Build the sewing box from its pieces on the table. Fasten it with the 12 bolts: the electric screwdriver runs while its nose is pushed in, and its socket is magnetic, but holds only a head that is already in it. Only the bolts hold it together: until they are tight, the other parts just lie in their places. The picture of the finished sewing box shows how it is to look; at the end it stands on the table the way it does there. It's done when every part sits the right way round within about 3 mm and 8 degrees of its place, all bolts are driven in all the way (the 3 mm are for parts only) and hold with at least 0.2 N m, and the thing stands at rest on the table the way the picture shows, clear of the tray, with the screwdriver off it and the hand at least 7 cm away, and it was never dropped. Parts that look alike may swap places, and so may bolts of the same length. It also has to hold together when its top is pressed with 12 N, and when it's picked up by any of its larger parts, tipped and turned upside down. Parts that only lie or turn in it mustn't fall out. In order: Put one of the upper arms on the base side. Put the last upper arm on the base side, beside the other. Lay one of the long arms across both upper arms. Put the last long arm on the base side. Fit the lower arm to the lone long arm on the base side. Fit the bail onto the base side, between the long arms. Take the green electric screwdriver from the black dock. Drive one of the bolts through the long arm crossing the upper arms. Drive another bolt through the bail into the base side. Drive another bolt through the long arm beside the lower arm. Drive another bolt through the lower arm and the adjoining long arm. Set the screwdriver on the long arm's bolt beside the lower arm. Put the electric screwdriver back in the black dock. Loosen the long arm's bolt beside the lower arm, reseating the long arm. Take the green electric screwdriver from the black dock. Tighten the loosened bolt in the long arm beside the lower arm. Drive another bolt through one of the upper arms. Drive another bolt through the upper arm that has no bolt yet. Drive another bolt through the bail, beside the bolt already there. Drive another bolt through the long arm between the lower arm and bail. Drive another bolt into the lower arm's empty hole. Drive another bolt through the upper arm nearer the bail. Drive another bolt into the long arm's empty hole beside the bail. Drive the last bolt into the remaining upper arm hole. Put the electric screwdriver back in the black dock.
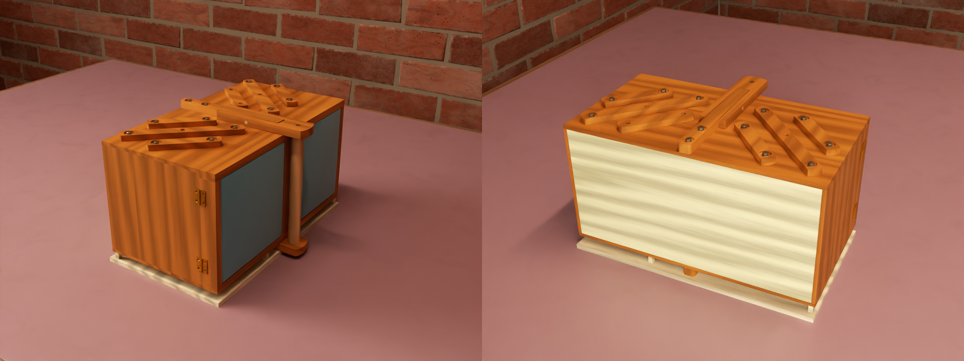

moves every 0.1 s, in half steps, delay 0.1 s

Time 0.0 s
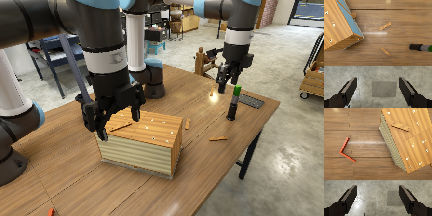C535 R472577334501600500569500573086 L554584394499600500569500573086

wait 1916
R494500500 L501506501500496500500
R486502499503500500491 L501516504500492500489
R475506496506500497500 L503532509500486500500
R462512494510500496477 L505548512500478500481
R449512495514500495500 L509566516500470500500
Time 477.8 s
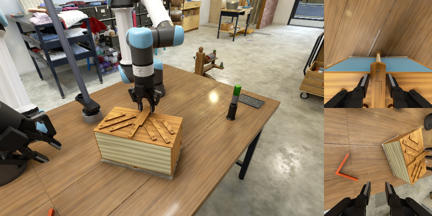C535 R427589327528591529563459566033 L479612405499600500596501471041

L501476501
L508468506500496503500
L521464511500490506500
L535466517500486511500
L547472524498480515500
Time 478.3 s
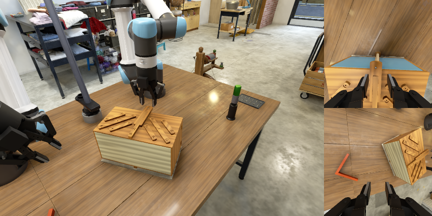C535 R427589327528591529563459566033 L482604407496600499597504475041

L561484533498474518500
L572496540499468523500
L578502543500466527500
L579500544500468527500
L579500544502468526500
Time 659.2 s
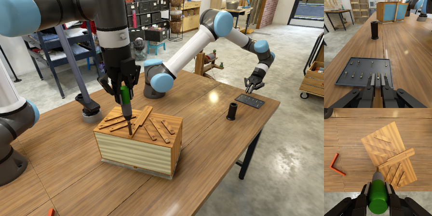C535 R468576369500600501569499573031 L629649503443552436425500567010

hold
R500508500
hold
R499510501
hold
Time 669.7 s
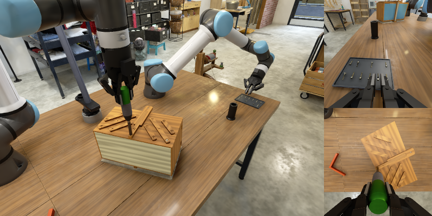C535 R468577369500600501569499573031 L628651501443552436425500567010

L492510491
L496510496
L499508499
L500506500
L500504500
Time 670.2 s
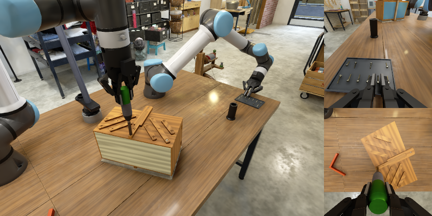C535 R468577369500600501569499573031 L626654500442552437426500567010

hold
L500502500500500500495
L500502500500500500495
hold
hold
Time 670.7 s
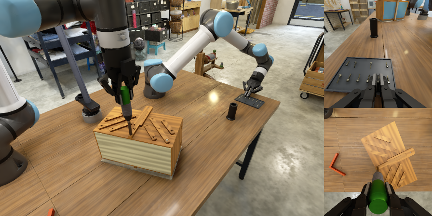C535 R468577369500600501569499573031 L626654500442552437426500567006

hold
hold
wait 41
L500500500
L500496500
L500488500501500499500
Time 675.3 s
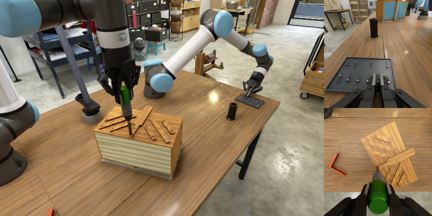C535 R468577369500600501569499573031 L626654500442552437426500567006

R500504500 L496478498500500497500
R499500501 L486470494499502496500
R499494501 L475466485496504493500
R500482500 L461462476495506486500
R499468499 L446464468495508483500
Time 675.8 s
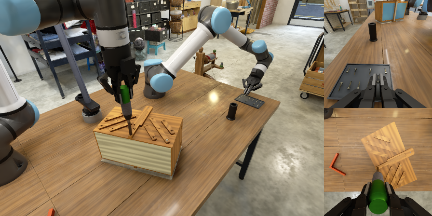C535 R467576369501600501569499573031 L623648498444553437427503568006

R496456490 L435464462492510480500
R491454478 L431468458492512477500
R483452467 L430470456492512477500
R476452454 L428472455492512477500
R472452444 L427472453492512477500
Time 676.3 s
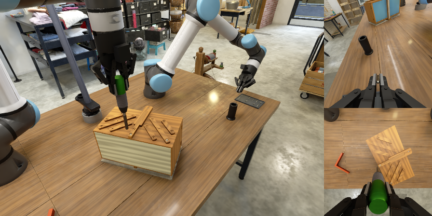C535 R465564364500600502569498573031 L604638486449560438438524574006

R470452435 L427468453494512476500
R467454432 L427468453494514476500
R469456434 L427468453494514476500
R473462441 L428470455495514477500
R475468450 L428468452495514477500
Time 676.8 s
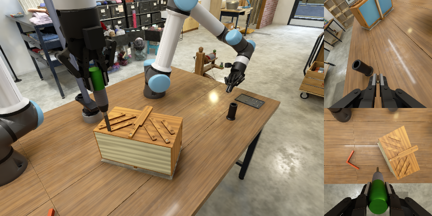C535 R457552348501600502569498573031 L585631475456566439453541578006

R480476461 L428468455494514479500
R487484474 L427470456494514479500
R493490487 L428472458495514477500
L427470456495516477500
L428470455497516479500
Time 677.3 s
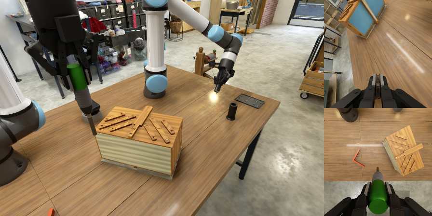C535 R452547338500600502569499573031 L565622462463572441474553581006

L428470455497516479500
L428470455497516479500
R500498500 L428472452497516479500
L428472452497518479500
L425470455497518479500
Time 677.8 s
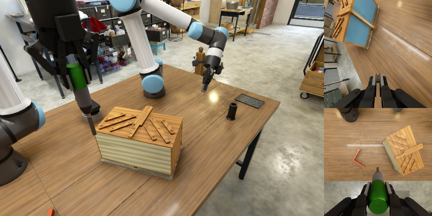C535 R452547338500600501569499573031 L545615450470577444499558581006

L427470456497516479500
L427470456498516480500
L427470456499518479500
L427470456499518479500
L427472453498518480500
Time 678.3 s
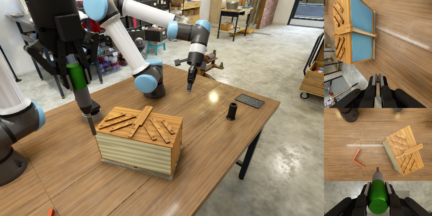C535 R452547338500600501569499573031 L524607437478582447525557578006

L428474455498518480500
L428474455499518482500
L428472455501518480500
L427474453499518479500
L424476453501520480500
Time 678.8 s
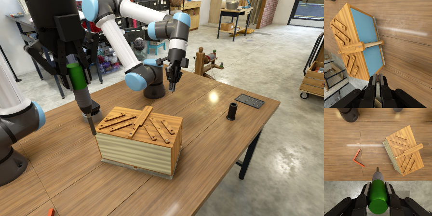C535 R452547338500600501569499573031 L504599425485586451548549572006

L424480453501520480500
L425488452501518480500
L425496452502518482500
L425498452502520482500
L425502452502520482500
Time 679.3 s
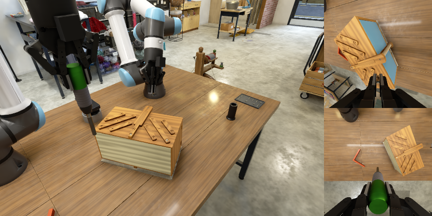C535 R452547338500600501569499573031 L483595412493589455569536562006

L423504452502520482500
L424506453503520483500
L422510455503520483500
L424514453505520482500
L424518453505522482500
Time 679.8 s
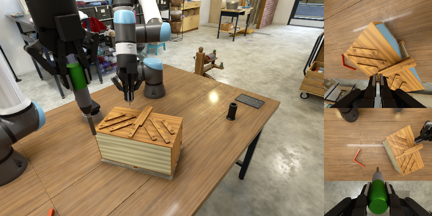C535 R452547338500600501569499573031 L461596399501591459585520548006

L428520455505520485500
L432520459505518485500
L440524465505516487500
L454526471503514492500
L471526480503510494500
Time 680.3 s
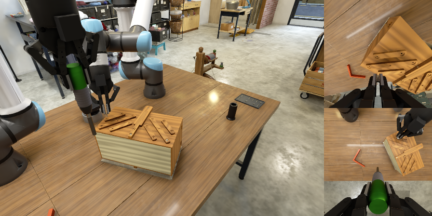C535 R452547338500600501569499573031 L442602387509593464594503533006

L483526488500506497500
L493522495499502499500
L499516499
L500510500
hold
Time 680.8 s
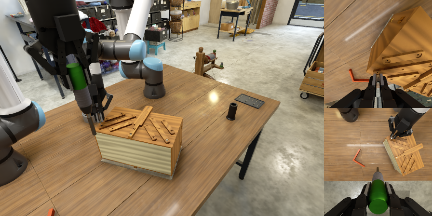C535 R452547338500600501569499573031 L437608384511593464596500528006

hold
hold
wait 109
L500502500
L500504500
L499506501
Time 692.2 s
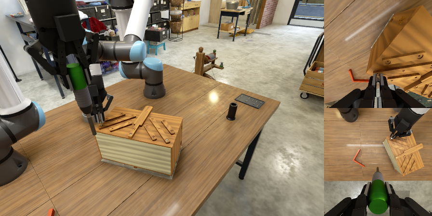C535 R452547338500600501569499573031 L437609384511593464596500528006

L499506501
hold
L500502500
L500502500
L500504500
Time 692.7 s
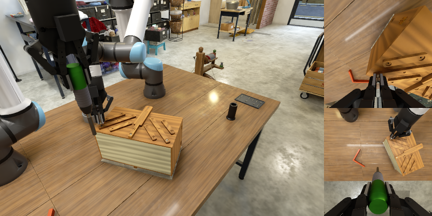C535 R452547338500600501569499573031 L437610384511593464596500528006

hold
L500504500
hold
hold
hold
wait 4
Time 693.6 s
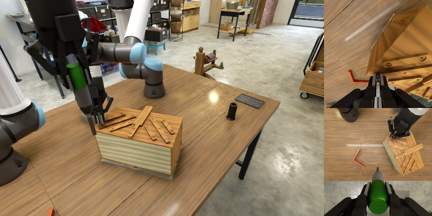C535 R452547338500600501569499573031 L437610384510593464596500528006

hold
hold
hold
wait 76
L499502501
hold
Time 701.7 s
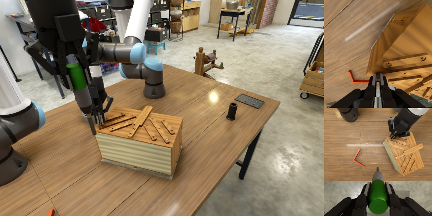C535 R452547338500600501569499573031 L437610384510593464596500528006

hold
L500502500501500501504
hold
R499500501
R498502507
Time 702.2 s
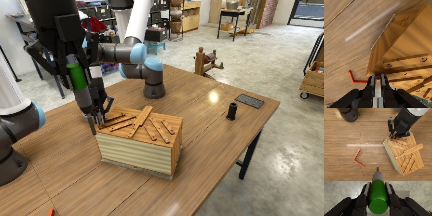C535 R452547338500600501569499573031 L437611384510593464596501528010

R495506515
R490512528
R487518542 L500498500
R484524553 L499496501
R479528563 L500492503
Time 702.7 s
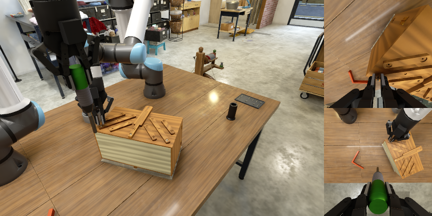C535 R450550344500600501569499573031 L437611384510593464596501528010

R476530568 L500486506
R473530571 L504478507
R475530573 L511472512501498501500
R477532573 L522472518501494504500
R477532570 L539476524503490509500
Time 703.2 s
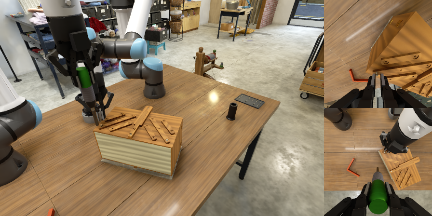C535 R444559363500600501569499573031 L438606386510593465596501529010

R478532561 L551482532504488513500
R484530548 L566490539505486514500
R490530534 L573496544506484516500
R496526523 L575498545506482516500
R498520513 L578500545506482516500
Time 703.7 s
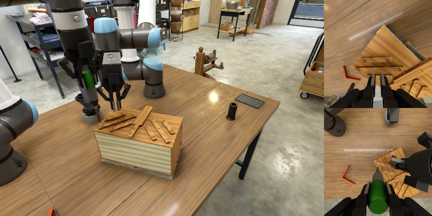C535 R439569379500600501569499573031 L455602397501595469590513542010

R500512506 L578500545506482516500
R499506501 L576500547506482516500
L576500547506484516500
L578502545506484516500
L579504544508482517500
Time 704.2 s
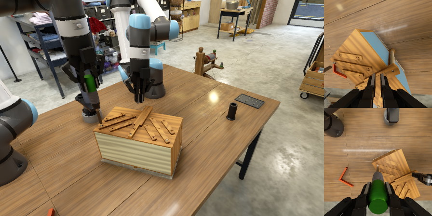C535 R439572380500600502569499573031 L476602409491596472579524557010

L579504544508482517500
L579506544506482516500
L578508545506482516500
L578514545506484516500
L578518543509484516500
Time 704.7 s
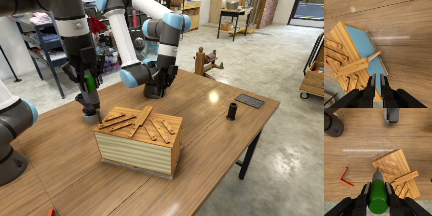C535 R439572380500600502569499573031 L498603421479594475563533570010

L576522541509482516500
L575522543506482516500
L576524544506484516500
L576524544506484516500
L575524545506482516500
